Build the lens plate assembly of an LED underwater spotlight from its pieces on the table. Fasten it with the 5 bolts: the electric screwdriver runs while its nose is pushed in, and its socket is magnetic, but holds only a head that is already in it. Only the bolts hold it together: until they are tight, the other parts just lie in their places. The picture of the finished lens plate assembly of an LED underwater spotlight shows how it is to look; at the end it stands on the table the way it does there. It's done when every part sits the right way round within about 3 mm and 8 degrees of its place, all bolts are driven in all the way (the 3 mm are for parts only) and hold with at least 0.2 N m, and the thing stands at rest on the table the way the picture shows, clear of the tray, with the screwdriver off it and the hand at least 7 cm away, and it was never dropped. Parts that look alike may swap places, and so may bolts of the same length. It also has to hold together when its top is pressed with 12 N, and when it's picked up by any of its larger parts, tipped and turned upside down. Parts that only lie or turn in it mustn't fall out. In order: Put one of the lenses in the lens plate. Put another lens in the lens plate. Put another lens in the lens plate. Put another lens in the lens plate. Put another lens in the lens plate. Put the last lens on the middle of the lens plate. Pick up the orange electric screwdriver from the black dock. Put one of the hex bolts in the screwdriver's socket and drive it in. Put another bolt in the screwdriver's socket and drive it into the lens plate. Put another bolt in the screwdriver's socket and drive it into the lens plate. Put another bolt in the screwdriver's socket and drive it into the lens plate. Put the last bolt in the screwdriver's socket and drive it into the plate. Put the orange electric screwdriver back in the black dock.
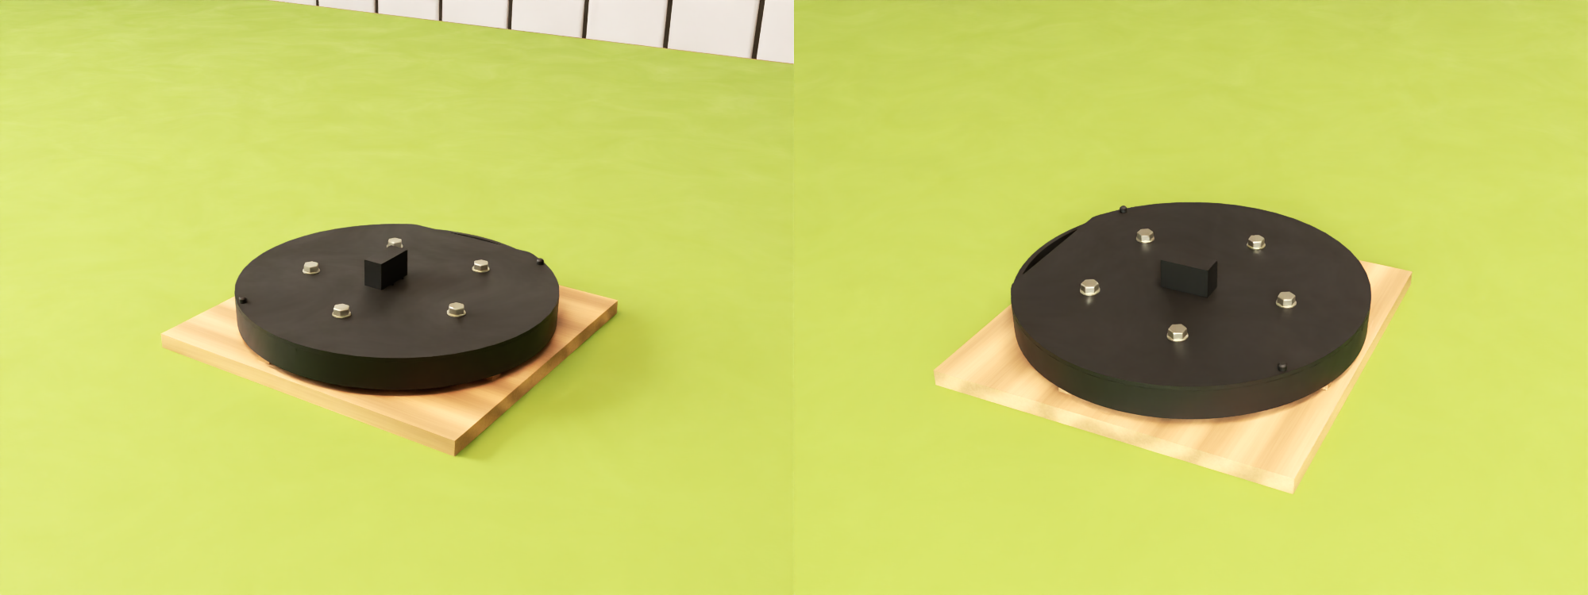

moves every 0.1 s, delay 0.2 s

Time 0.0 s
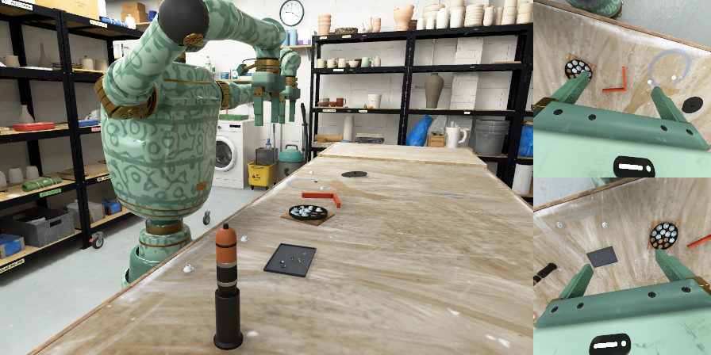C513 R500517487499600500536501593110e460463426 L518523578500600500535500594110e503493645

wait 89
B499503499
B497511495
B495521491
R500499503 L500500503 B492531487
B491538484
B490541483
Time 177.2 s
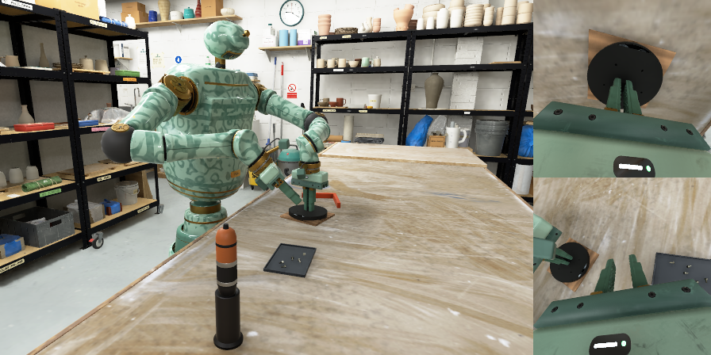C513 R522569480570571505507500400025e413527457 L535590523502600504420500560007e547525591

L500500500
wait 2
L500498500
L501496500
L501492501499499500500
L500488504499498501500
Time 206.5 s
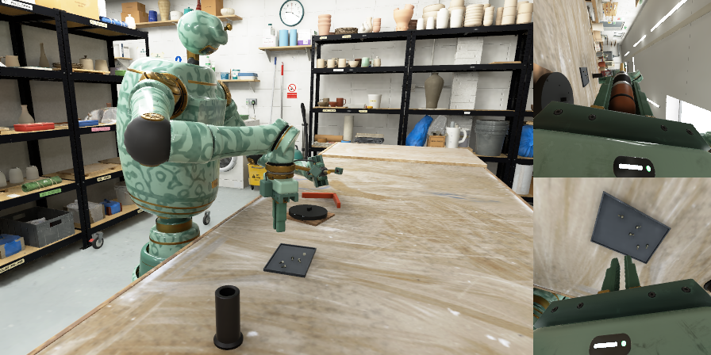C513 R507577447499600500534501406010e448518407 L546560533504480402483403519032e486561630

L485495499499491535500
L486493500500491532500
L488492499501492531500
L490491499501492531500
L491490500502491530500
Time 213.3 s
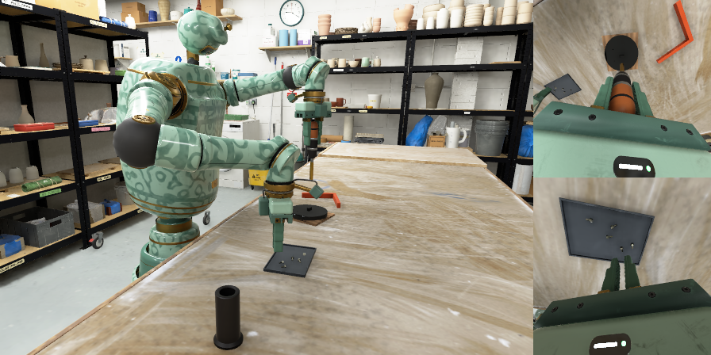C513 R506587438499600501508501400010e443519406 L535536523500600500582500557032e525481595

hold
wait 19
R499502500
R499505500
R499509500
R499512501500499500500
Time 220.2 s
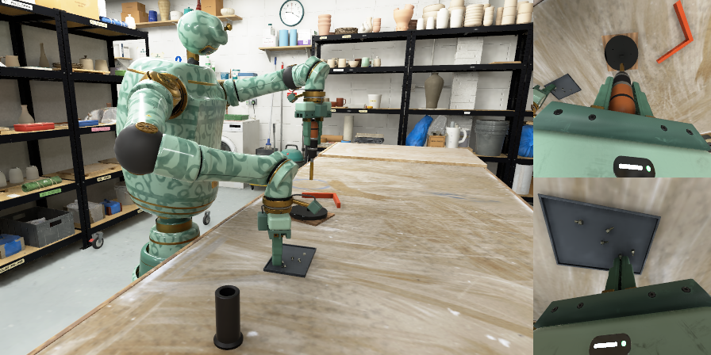C513 R506595438500600500508500400002e443522407 L535536523500600500582500557032e525481595

R499498500
R500495500
R504490501499501495500
R509486503498501490500
R516484510497500484500
R523482517497500478500
R526481526498499474500
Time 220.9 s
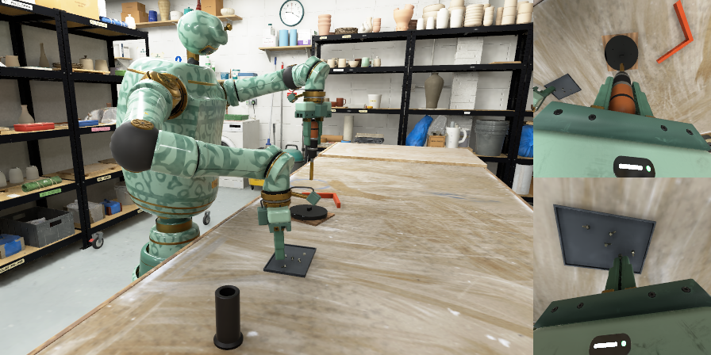C513 R509590439509600498507497400002e442521406 L535536523500600500582500557032e525481595

R526482534500497473500
R524483541502495475500
R522485545503494477500
R519487548504493479500
R516489550505492481500
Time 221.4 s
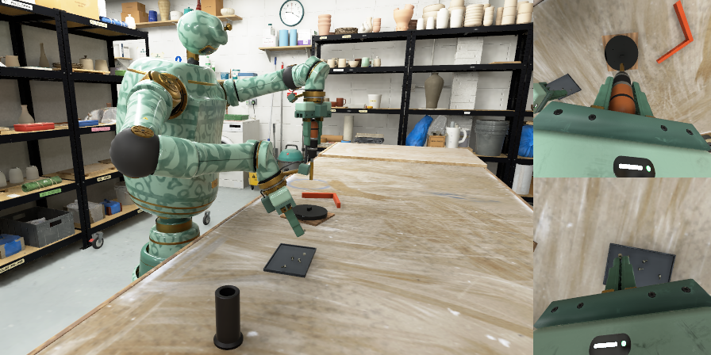C513 R522582455551586498509492401002e441524407 L535536523500600500582500557032e525481595

R514492552506492482500
R512494552506491483500
R510496552507491484500
R508497552507490485500
R506498552507489484500
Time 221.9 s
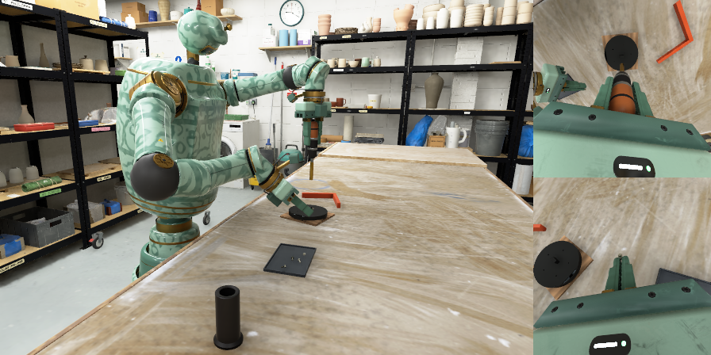C513 R531577481575564514521497402002e446537414 L535536523500600500582500557032e525481595

R504499552507488484500
R501500553508486484500
R499500551508486484500
R499499545507487486500
R500500538506489489500
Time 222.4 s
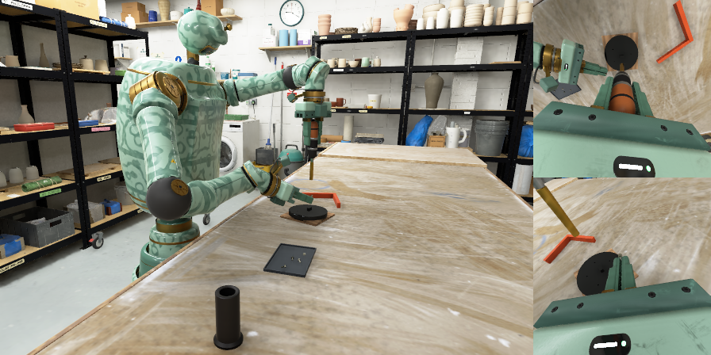C513 R534576508584538538541500409002e449551425 L535536523500600500582500557032e525481595

R502501528504492493500
R503501517502496496500
R502500508501498498500
hold
hold
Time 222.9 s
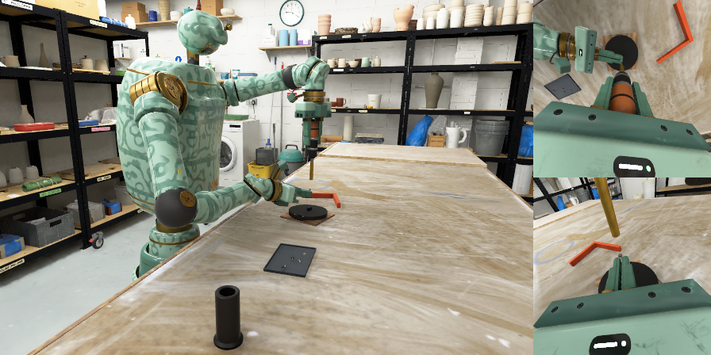C513 R535576524582522552554500416002e450559434 L535536523500600500582500557032e525481595

R499500500
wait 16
L499501501
L498505501
L498509502
L498512502
L498512502
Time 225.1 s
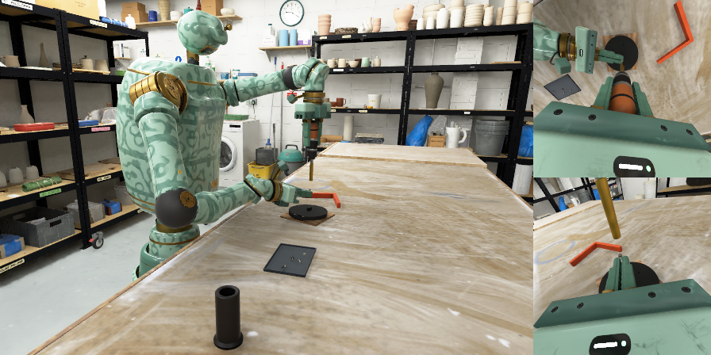C513 R535576524582521553554500416002e450559435 L535537523500600500582500557032e525481595

L498508501
hold
L499500500
hold
hold
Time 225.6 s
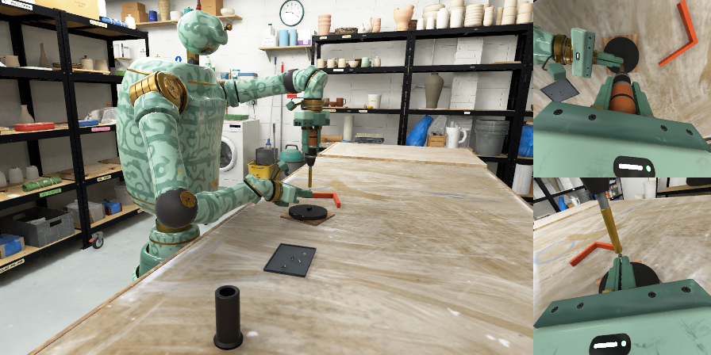C513 R535576524582521553554500416002e450559435 L534542524500600500582500557032e526484596

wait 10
L500500500
L500501501
L500503501
L500504500
L500504500
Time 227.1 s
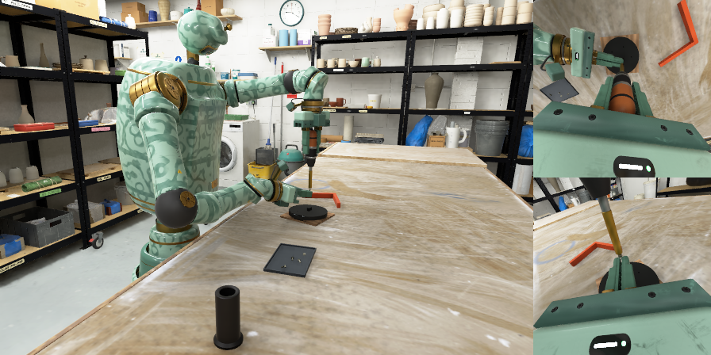C513 R535576524582521553554500416002e450559435 L534543524500600500582500557032e526485596

L499504500
L499505500
L499506500
hold
L500503501
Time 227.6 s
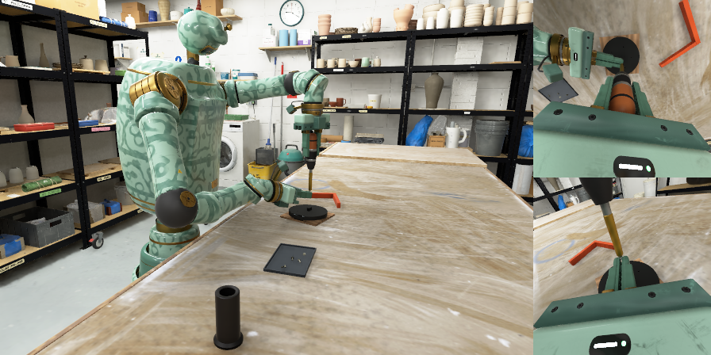C513 R535577524582522553554500416002e450559435 L534545524500600500582500557032e526486596

hold
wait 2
L500501500
L500499501
L499497501
R499497500
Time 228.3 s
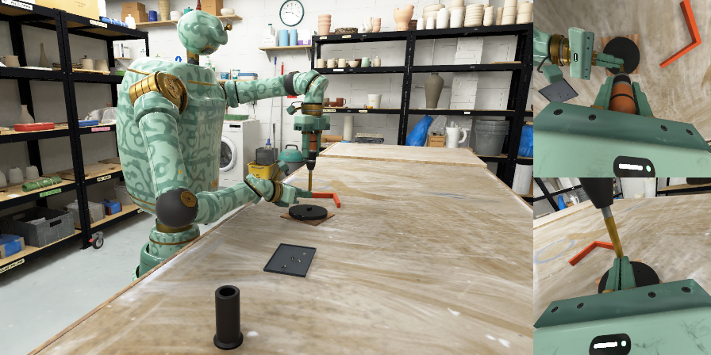C513 R535577524582522553554500416001e450559435 L535545524499600500582501557032e526487596

hold
L500500500
hold
hold
hold
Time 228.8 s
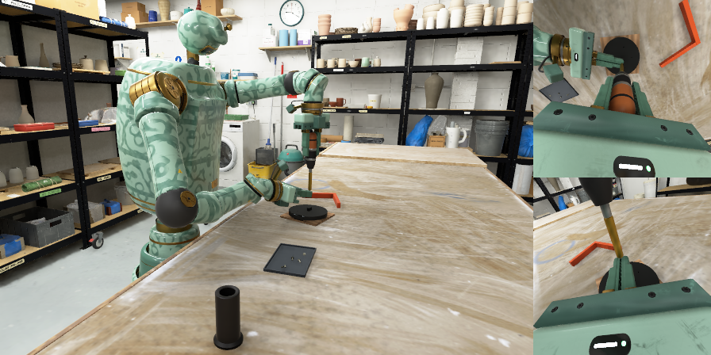C513 R535576524582522553554500416001e450559435 L534544524500600500582500557032e526486596

hold
hold
hold
hold
hold
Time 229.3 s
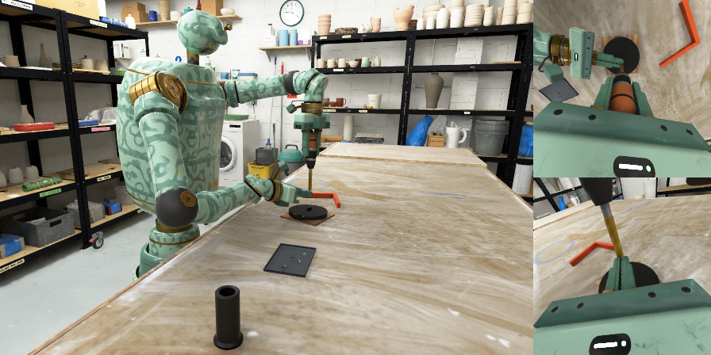C513 R535576524582522553554500416001e450559435 L534544524500600500582500557032e526486596

hold
hold
hold
hold
hold
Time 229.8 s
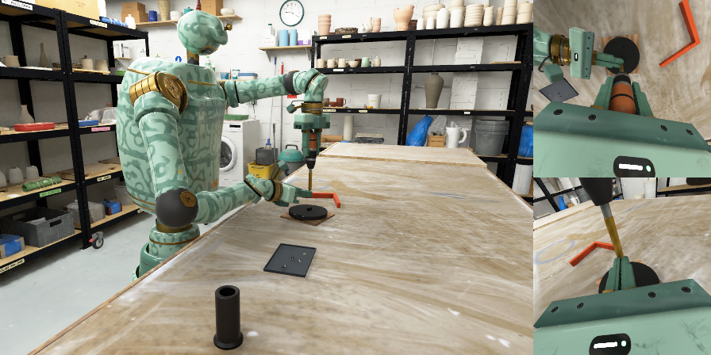C513 R535576524582522553554500416001e450559435 L534544524500600500582500557032e526486596

L500498501
L500497500
L500497500
hold
L499498500
hold
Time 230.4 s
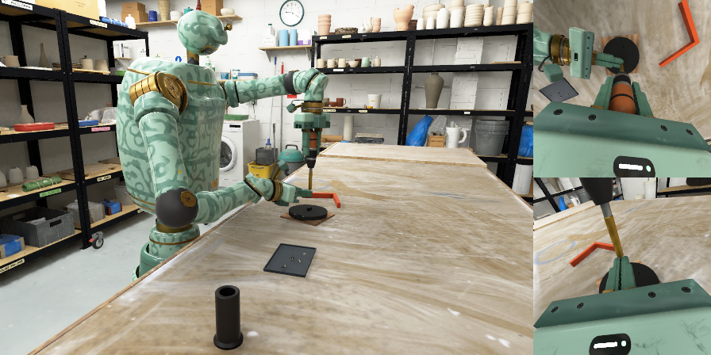C513 R535576524582521553554500416001e450559435 L535544524500600500582500557032e526486596

hold
hold
hold
hold
hold
